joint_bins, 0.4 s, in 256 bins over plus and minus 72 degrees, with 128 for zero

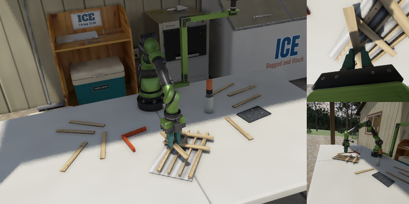R joints 12 38 12 86 -27 66 -27, 484 -35 838, 0 -1 -100, -20 98 -1, 22. Camera 1477 -346 1622, -85 20 -49, 27 96 -8

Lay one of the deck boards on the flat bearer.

130 132 142 128 117 127 90 53
